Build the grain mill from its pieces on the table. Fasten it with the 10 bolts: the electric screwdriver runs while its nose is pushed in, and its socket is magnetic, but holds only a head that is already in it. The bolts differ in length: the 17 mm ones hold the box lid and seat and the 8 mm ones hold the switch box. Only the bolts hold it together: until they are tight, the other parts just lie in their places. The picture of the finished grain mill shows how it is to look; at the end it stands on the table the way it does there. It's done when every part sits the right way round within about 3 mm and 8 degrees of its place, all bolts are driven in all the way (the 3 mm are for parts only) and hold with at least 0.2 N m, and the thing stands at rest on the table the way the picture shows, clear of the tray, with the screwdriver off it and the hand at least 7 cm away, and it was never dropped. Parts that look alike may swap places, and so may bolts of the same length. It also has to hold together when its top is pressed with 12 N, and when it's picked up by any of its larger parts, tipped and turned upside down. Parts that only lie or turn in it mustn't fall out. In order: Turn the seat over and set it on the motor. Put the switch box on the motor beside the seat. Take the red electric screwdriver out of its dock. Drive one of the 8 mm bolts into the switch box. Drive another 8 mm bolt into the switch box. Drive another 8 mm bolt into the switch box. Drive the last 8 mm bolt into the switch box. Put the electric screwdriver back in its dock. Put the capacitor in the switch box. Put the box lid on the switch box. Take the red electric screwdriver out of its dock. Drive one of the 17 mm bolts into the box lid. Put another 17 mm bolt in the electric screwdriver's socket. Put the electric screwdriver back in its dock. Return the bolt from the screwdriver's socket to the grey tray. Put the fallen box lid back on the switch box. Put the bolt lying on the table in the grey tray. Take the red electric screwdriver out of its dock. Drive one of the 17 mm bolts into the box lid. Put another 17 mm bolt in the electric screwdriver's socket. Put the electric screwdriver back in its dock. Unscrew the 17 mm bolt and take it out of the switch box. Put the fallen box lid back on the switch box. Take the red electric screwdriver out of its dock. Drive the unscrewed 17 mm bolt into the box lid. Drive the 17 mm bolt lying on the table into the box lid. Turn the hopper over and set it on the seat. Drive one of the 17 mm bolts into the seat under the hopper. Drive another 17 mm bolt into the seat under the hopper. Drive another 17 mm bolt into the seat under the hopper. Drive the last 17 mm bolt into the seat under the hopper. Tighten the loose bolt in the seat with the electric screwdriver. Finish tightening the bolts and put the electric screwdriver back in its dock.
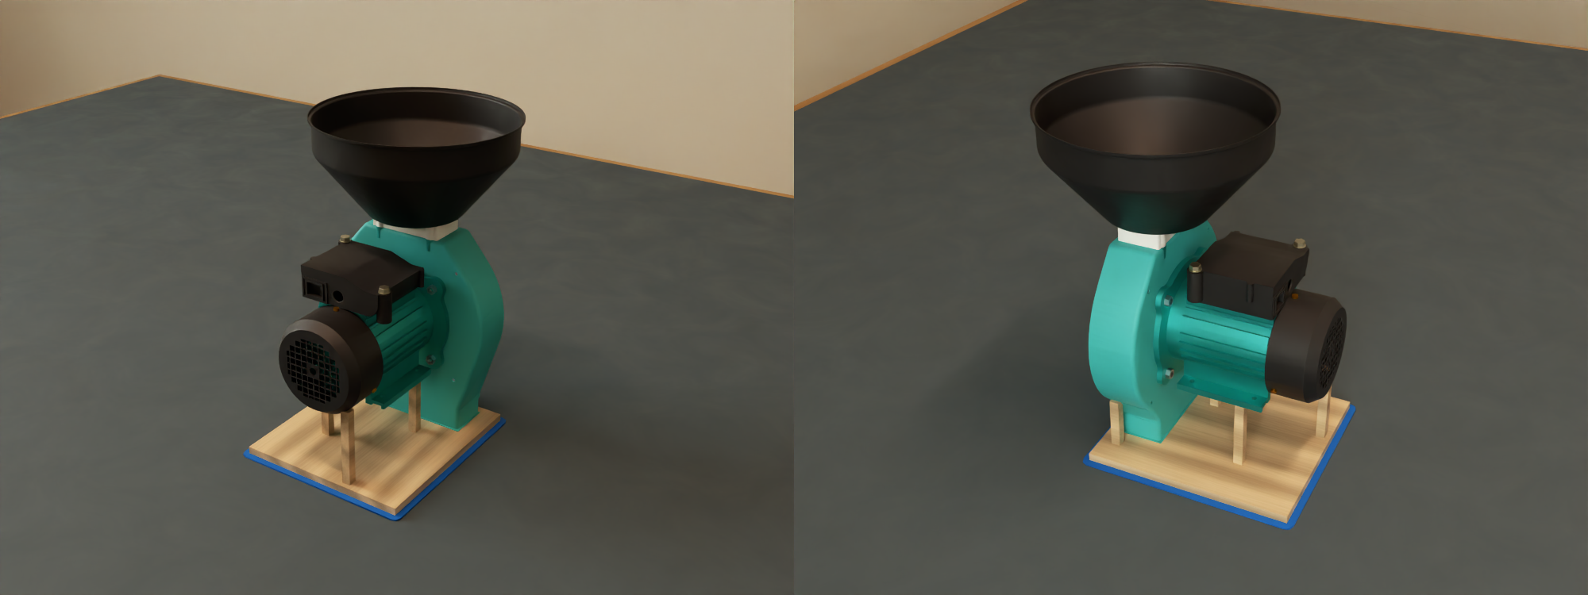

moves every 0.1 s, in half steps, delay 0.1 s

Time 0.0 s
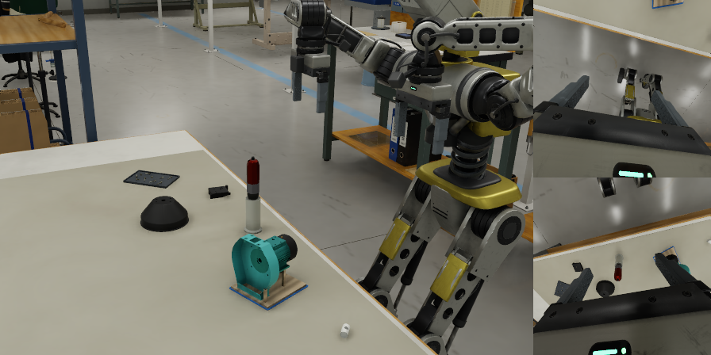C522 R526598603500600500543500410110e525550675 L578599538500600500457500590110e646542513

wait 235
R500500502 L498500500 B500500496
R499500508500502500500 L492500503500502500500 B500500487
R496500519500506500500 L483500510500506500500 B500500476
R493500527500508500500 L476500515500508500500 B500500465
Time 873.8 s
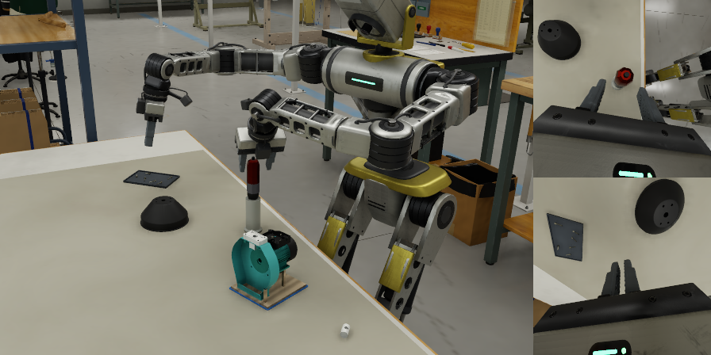C522 R419636640480598496521501402009e469590702 L494635595487586550597500524056e562596530

L515472460500496500500
L522466445500492502494
L528466432502490502500
L529472422504488502500
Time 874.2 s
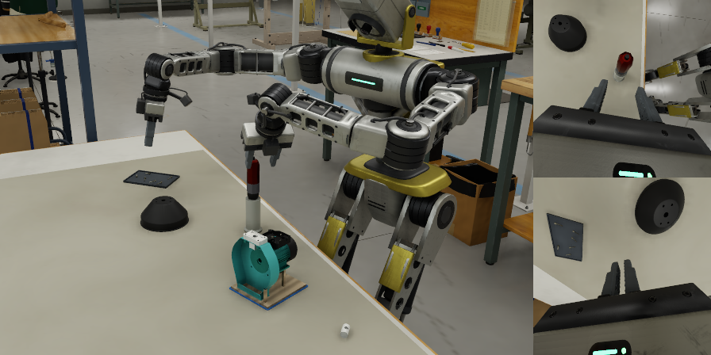C522 R419636640480598496521500402009e469590702 L499628583483585550595501530050e571594522

L531482418502488502500
L533494418502490500494e565496470
L530506416504490500500
L530516416504488502500
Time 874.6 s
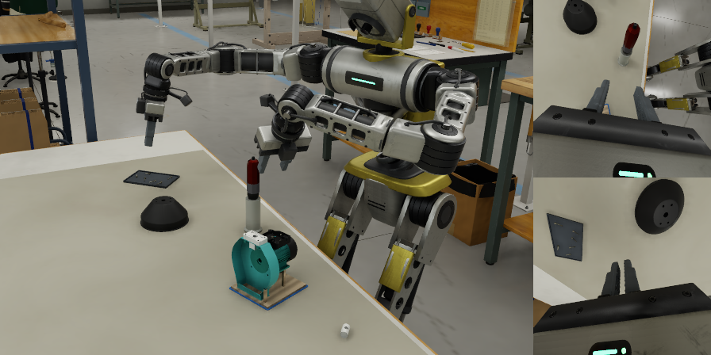C522 R419636640480598496521500402009e469590702 L505626566478584550593502537044e582594517

L533524418502488502500
L533528420502490502494
L529528420502490502500
L529532422502490502500
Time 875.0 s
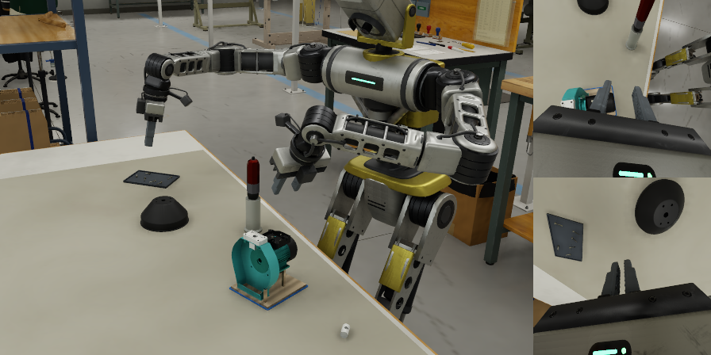C522 R419636640480598496521500402009e469590702 L513632546472582550589502546038e599598513

L529536424504490502500e546506497
L527540424504490502493
L528544426502490502500
L528548428502490502500
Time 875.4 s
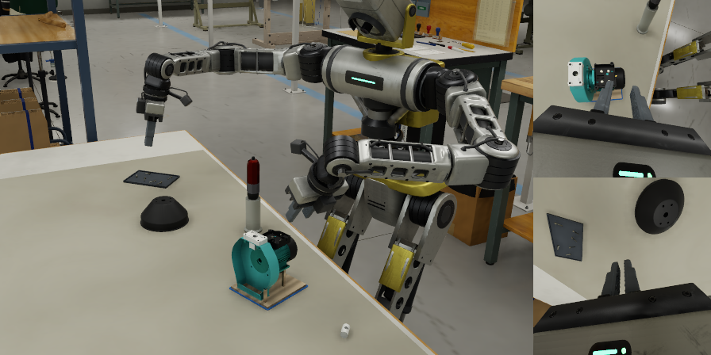C522 R419636640480598496521500402009e469589702 L518639531468580550585502552031e607599512

L526550428502490502500
L526556432502490500500
L525564437502492500500
L523568441502492502500
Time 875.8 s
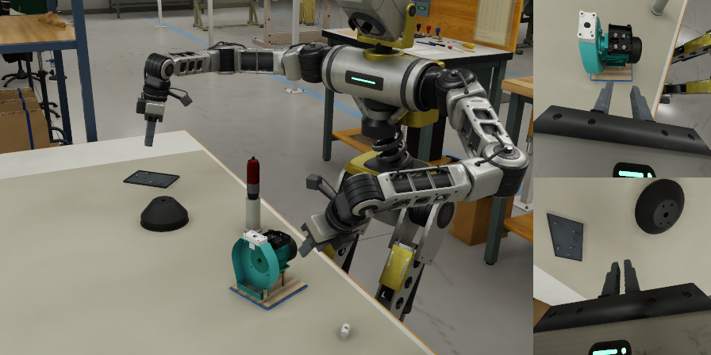C522 R419636640480598496521501402009e469589702 L525653514463578550581501559031e612605514

L521572443502492502500
L520570447502492502500
L517564456502494500500e482518504
L512554466502494500500
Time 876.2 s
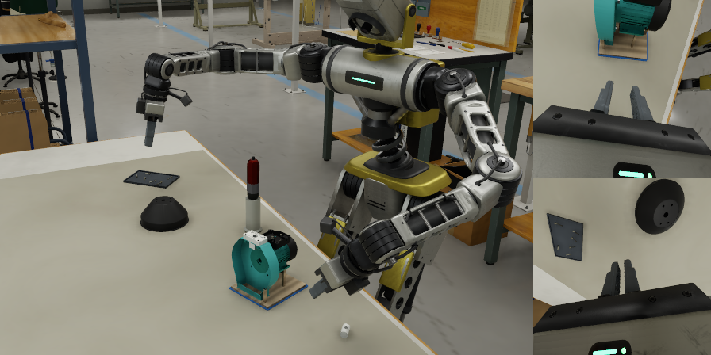C522 R419636640480598496521501402009e469589702 L529667503460577550578500563031e611609515

L507536475
L506520485
L503510494
hold
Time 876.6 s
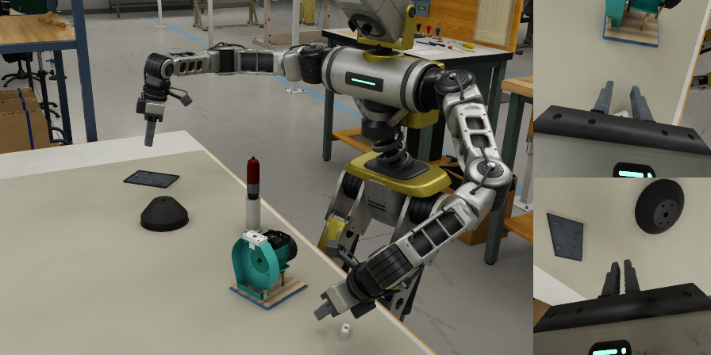C522 R419636640480598496521501402009e469590702 L531674498459576549577500564031e607612516

hold
hold
hold
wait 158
L502496500500498500500
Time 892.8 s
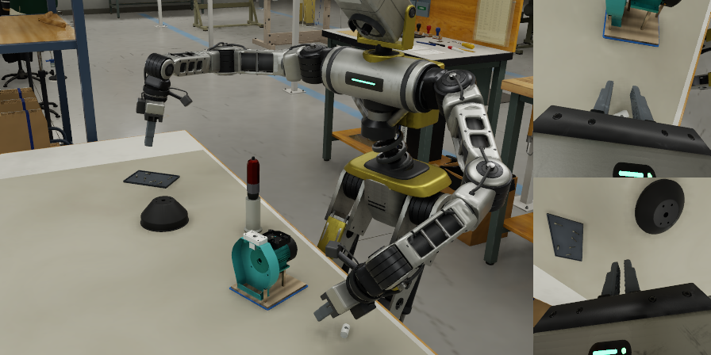C522 R419636640480598496521501402009e469590702 L531674499459577549577500564031e607612516

L506490497500492500500
L513484490498484498505
L524478485498476496500
L532476480498466496507
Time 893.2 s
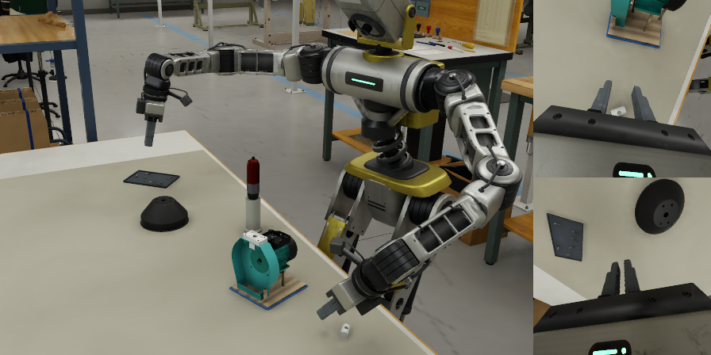C522 R419636640480598496521501402009e469590702 L534671497454578543569500573036e615610515

L539482475498456496500
L543490473498454496500
L539500475498458498500
L530508482500466500500
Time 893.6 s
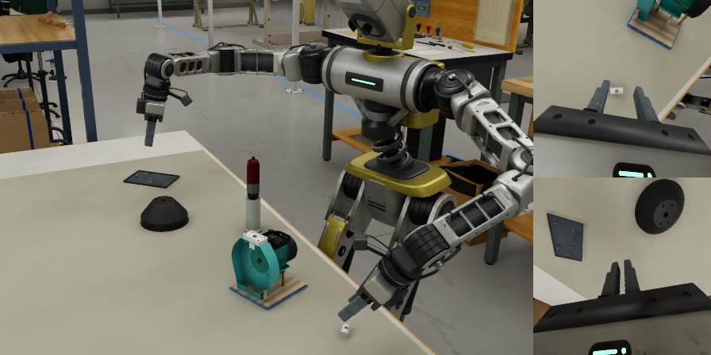C522 R419636640480598496521500402009e469590702 L542668492446580526544500590043e627606516

L521510487500478500500
L511508493500488500500
L506504497500494500500
hold
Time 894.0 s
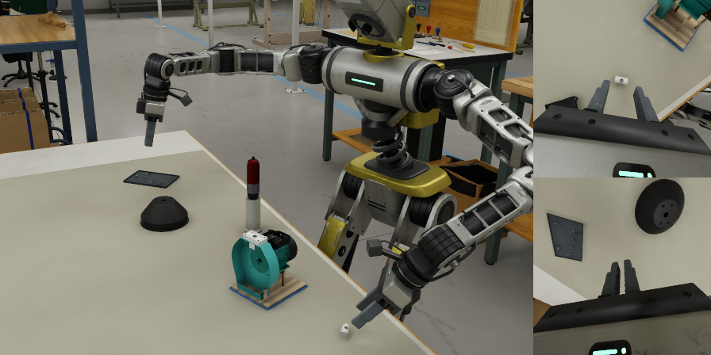C522 R419636640480598496521501402009e469590702 L546670489442580518529500596043e635605518

L500500500
hold
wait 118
L496504500
L494510503500500502500
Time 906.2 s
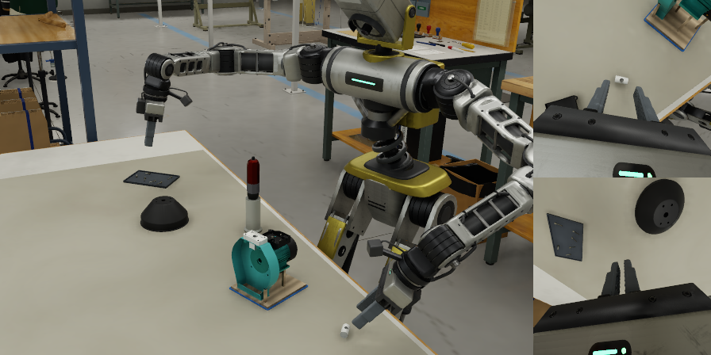C522 R419636640480598496521501402009e469590702 L545670489442580517529500596043e634605518

L488518503502500504500e490504499
L484522504502500504500
L481524506500500504500
L481528506
